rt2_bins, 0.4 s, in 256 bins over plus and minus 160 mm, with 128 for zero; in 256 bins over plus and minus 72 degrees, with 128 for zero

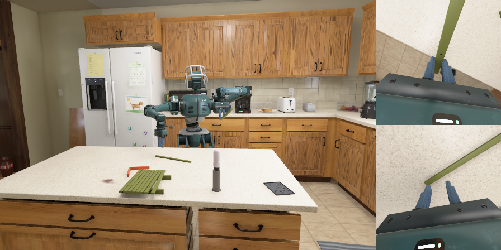R 576 -358 91, 6 -1 -100, 86 52 5, 36. L 472 135 276, 17 0 -99, 0 -100 0, 17. Base. Camera 2399 -407 542, -98 13 -16, 14 99 -2

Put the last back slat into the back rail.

0 127 124 124 131 127 76 172 128 128 128 128 128 128 255 128 128 128
